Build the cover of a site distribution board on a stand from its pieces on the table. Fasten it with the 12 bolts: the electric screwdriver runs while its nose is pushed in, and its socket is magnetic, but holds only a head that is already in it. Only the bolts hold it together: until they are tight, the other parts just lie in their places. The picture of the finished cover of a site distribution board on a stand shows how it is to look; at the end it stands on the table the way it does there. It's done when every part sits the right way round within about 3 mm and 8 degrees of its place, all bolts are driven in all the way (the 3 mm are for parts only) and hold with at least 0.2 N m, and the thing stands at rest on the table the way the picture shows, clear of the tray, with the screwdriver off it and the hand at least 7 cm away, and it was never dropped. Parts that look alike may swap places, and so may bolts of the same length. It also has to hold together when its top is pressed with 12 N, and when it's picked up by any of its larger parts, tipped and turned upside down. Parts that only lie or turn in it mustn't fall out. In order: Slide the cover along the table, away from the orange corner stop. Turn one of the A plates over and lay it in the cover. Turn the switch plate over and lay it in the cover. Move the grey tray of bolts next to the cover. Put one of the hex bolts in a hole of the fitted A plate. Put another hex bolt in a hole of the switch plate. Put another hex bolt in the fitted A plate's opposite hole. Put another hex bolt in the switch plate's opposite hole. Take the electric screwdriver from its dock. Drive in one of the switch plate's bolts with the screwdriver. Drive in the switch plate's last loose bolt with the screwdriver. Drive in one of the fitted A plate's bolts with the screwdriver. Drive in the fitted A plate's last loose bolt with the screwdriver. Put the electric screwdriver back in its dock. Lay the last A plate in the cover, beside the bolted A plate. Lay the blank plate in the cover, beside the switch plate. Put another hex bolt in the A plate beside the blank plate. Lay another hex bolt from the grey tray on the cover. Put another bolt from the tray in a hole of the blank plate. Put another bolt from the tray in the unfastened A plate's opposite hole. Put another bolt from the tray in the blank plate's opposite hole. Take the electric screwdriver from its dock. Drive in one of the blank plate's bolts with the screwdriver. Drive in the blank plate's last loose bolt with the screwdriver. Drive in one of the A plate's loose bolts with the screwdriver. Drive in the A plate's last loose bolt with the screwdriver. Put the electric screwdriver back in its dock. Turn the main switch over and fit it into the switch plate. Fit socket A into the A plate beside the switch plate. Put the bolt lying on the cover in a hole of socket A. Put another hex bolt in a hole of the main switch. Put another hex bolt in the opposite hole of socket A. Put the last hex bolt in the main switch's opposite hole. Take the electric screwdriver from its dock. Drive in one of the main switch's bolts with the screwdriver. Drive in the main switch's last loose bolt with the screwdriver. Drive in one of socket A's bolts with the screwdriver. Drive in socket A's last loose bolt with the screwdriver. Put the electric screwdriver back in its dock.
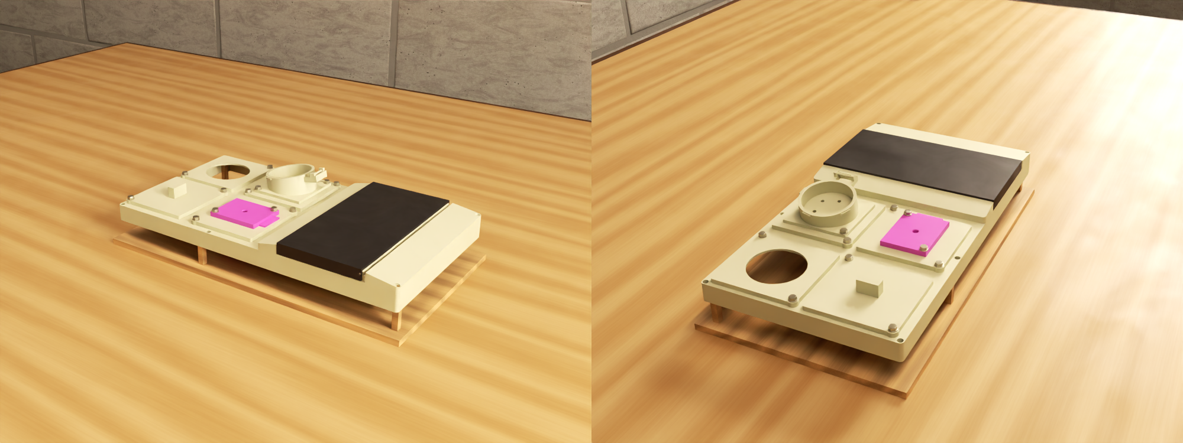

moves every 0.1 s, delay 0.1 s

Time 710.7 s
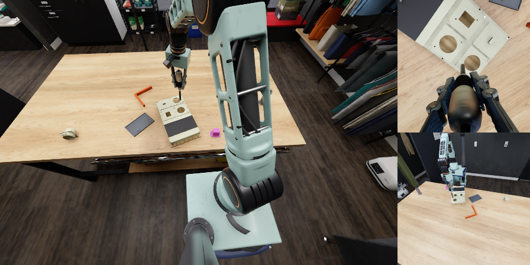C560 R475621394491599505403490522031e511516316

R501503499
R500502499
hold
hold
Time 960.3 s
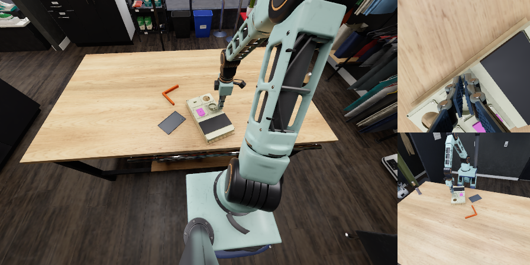C560 R532648380499600500502500400005e543515319

R500498500
R500498499
R500499498
R500501498
R500502499
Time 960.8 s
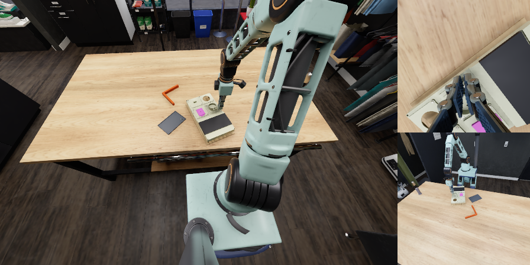C560 R532647379499600500502500400005e543514318

R500502499
R499502499
R500500500
hold
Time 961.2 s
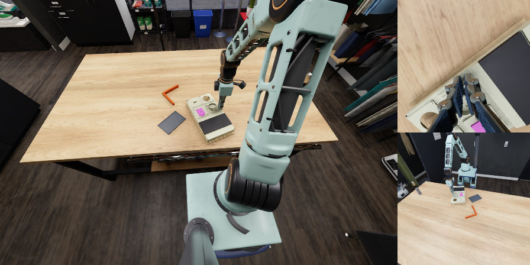C560 R532648379499600500502500400005e542514318

hold
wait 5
R499499500
R500498500499500501500
hold
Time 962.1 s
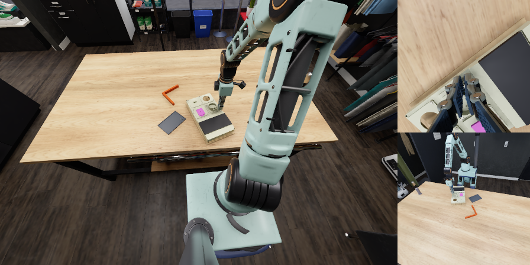C560 R532647379499600500502500400005e542514318

R501500501500500500500
R500501501
R500502500
R500503500
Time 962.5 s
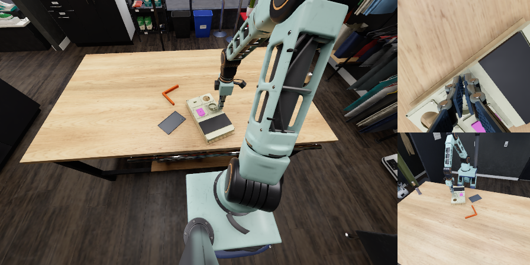C560 R532647379499600500502500400005e543515318

R500503500
R500500500
hold
hold
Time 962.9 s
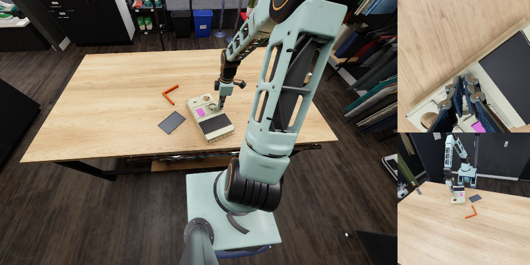C560 R532648379499600500502500400005e543515318

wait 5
R500499500
R501498500
R501499501
hold
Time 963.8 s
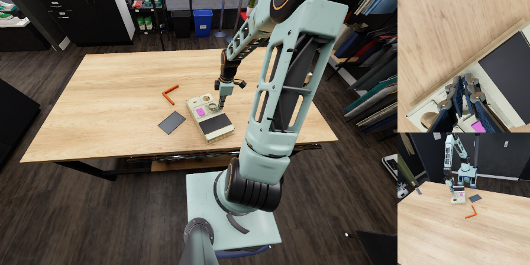C560 R533647379499600500502500400005e543515318

R501502501
R501502500
R500503500
R500500500
hold
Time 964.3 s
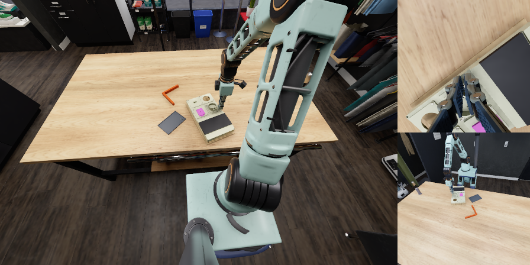C560 R533648380499600500502500400005e543515319

hold
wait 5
R500499500
R500497500
R500497500
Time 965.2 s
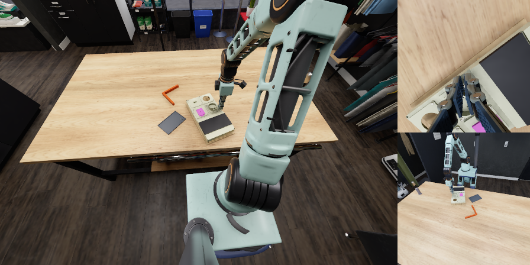C560 R533647380499600500502500400005e543515319

hold
hold
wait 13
R499500500
R499501500
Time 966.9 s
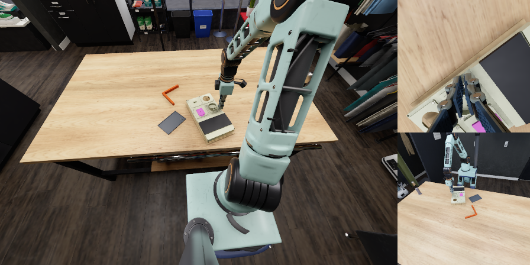C560 R533647380499600500502500400005e543515318

R499502500
R500502500
R500502500
R500503500
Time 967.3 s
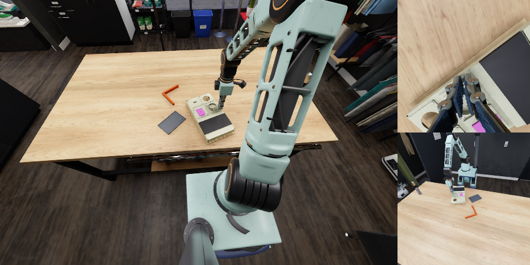C560 R532647380499600500502500400005e543515318

R500503500
R500502500
R500502500
R500502500
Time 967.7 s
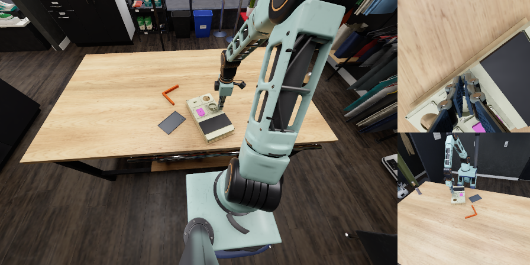C560 R532648380499600500502500400005e543515319

R500502500
hold
hold
hold
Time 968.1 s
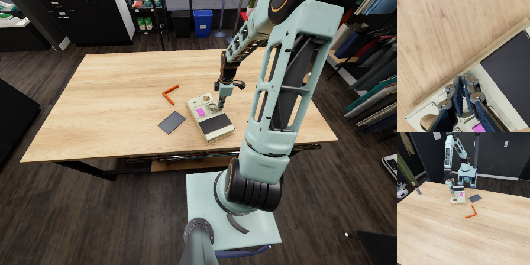C560 R532649380499600500502500400005e543516320

hold
hold
hold
hold
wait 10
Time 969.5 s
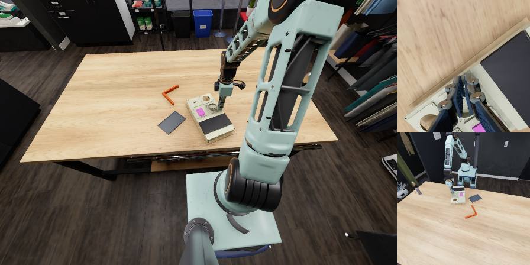C560 R532649380499600500502500400005e543516320

hold
hold
R500500500500500500514
R500500500500500500505
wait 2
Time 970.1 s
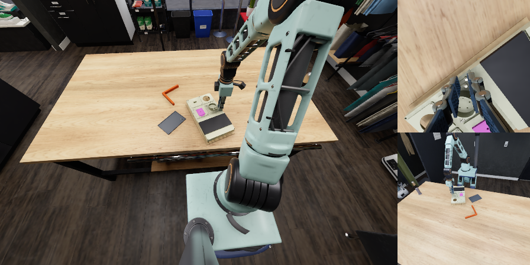C560 R532649380499600500502500400010e543516319

hold
R500497500
R500494500
R500490501
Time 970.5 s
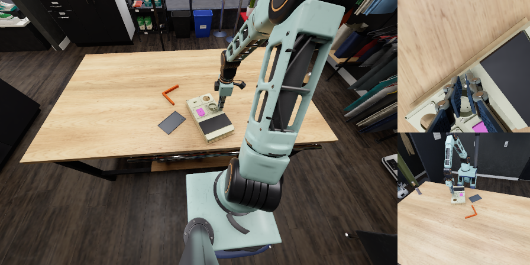C560 R532649380499600500502500400011e543515319

R500487501500500500507
R500487500
R500489499500500500511
R499493499
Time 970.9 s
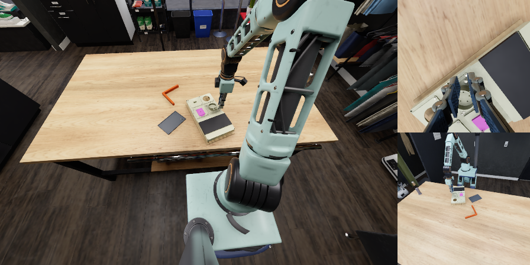C560 R532643380499600500502500400023e543513316

R499496500
hold
hold
hold
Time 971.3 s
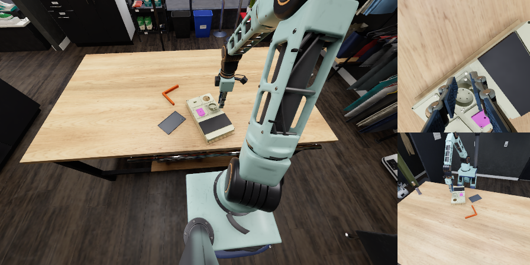C560 R532641380499600500502500400026e543512315

hold
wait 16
R500499500
R499498499500500499500
R494496499500500497500
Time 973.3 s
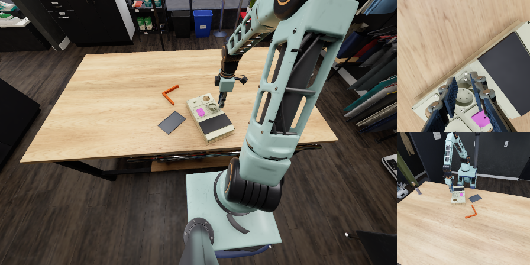C560 R532641380499600500502500400026e543512315

R486496498500499492500
R478495496500498487505
R471491494500497483500
R465488494501497481500
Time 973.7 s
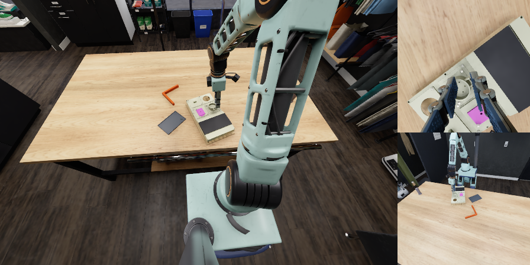C560 R525639378513599500503499400031e535511315

R461488493502496479500
R460492492502496478500
R461495492502497477500
R460498492503497476500
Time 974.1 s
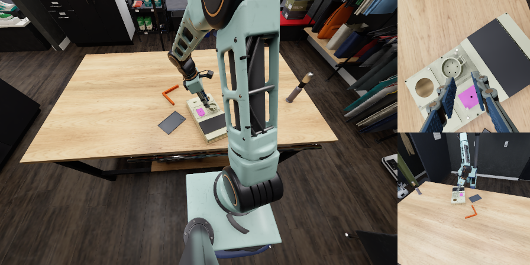C560 R509635375543590504509500400031e515513315

R459500493503496476500
R459502493503496477500
R460506493503496478500
R462513493503497479500
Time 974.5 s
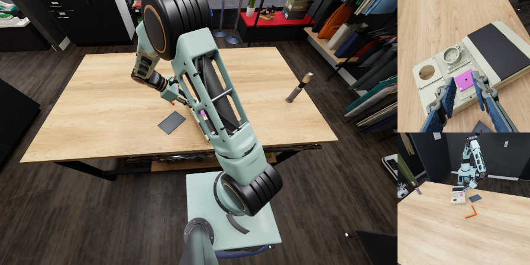C560 R491634372571569511515501401031e492526318

R466522492503497481500
R470530492503497483500
R475534493502497485500
R478536494502498488500
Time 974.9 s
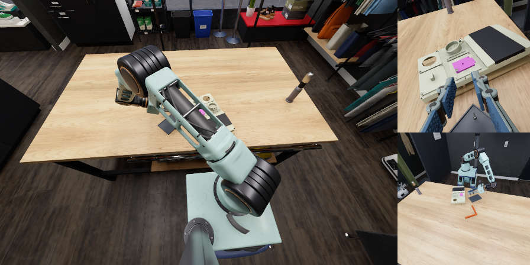C560 R477644369587547517519501402031e470549318

R485531496502498492500
R492524498501498496500
R497516500
R499509502500500500500
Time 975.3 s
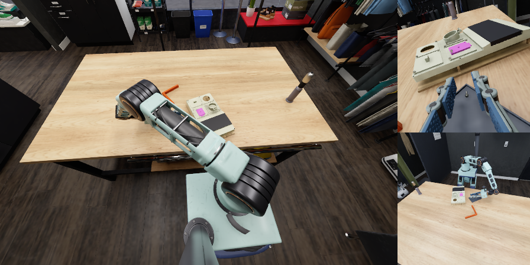C560 R471656367591536520521501402031e461571317

hold
hold
hold
hold
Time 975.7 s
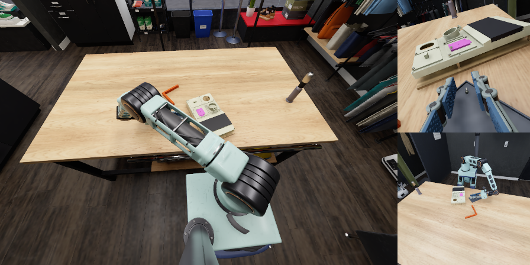C560 R471657368591536520521501402031e461573317

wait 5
R500501500500500500491
R501502500
R501504500500501500481
R500505500
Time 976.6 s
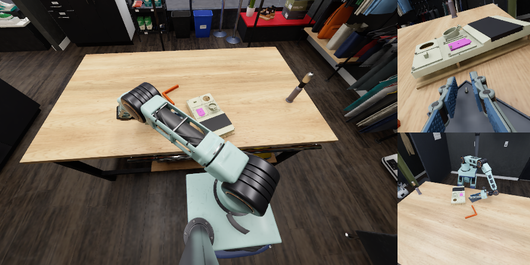C560 R471658367591536520521501402021e461573317

R500505500500502500500
R500504500
R500503501
R500503501
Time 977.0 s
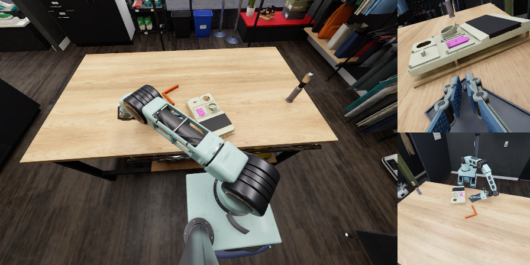C560 R471660367591536518519501402012e461576318

R500503500
R500503500
R500504500
R500504500
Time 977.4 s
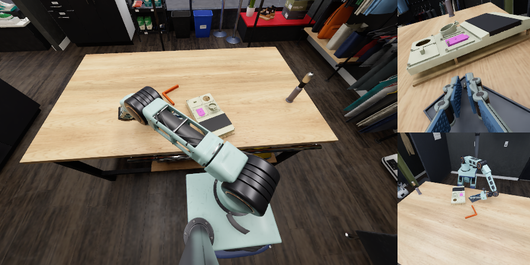C560 R471661368591536518519501402012e461578318

R500500500
hold
hold
hold
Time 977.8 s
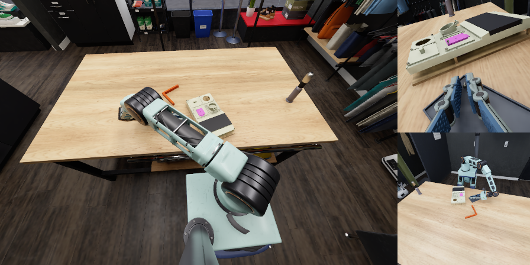C560 R471662368591536518519501402012e460578318

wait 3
R500500500500500500494
R500500500500500500494
R500500500500500500494
hold
hold
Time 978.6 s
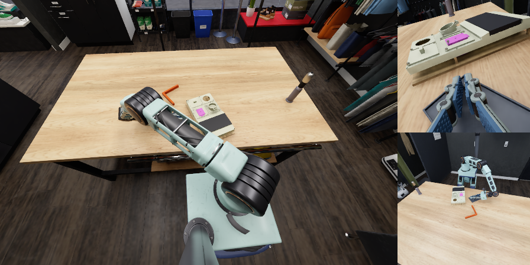C560 R471662368591536518519501402007e460578318

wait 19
R500499500
R500496500
R502489501500500501500
R504481501499500503500
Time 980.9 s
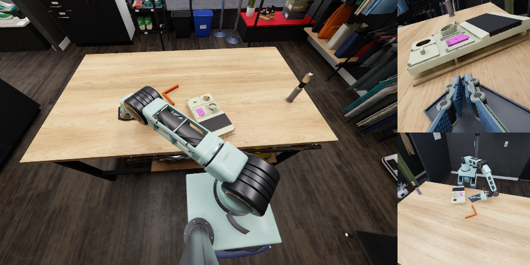C560 R471660368591536518519501402006e461577318

R508473502498501507500
R512466502498502511500
R517464502498504516500
R522466502497505520500
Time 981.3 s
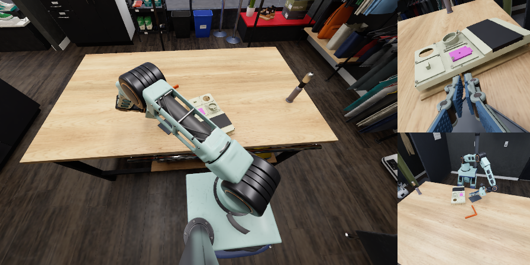C560 R476648368586548516517501402006e466559319

R528474502496505525500
R532484501496506529500
R535493501496506532500
R535499502496506534500
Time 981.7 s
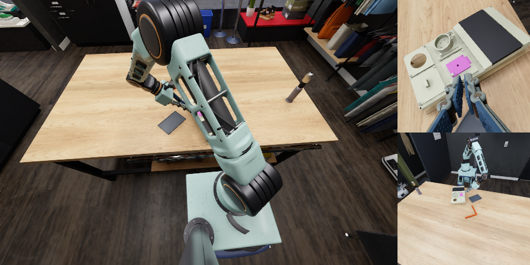C560 R488639369562578507509501400006e489529319

R537502502497507535500
R536506502498507535500
R534508502499507534500
R531509503500506530500e557491493
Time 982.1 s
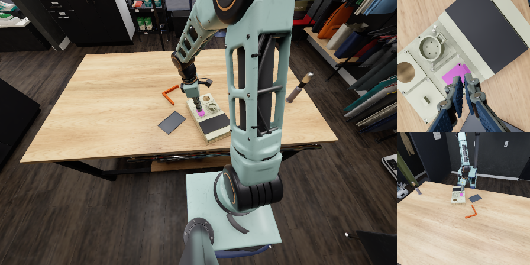C560 R503640370515599500500500400006e519512314

R526509504501505524500
R516509503501503516500
R508509501500501508500
R503508500500501503500
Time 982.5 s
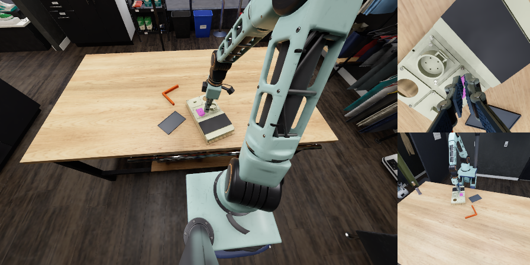C560 R512643371485599501494500400006e540510312

R500505500
R499502500500500500500
hold
R500500500
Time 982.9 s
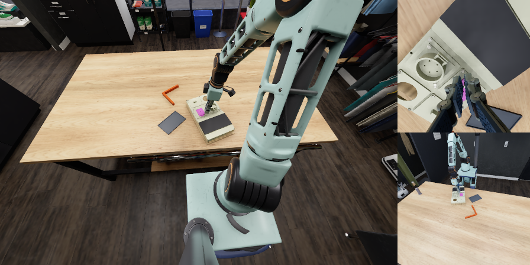C560 R512646371482598501493500400006e542511314

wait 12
R500501500
R500503499
R500504499
R500504500
